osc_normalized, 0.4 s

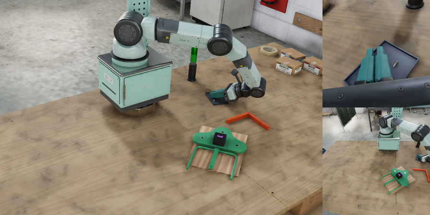R 127 366 782, -80 -41 -44, -46 89 0, 6. Camera 1353 -860 1736, -68 51 -52, 57 82 5

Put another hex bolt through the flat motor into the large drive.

[0.073, -0.077, 0.110, 0.043, -0.072, 0.057, 0.99]
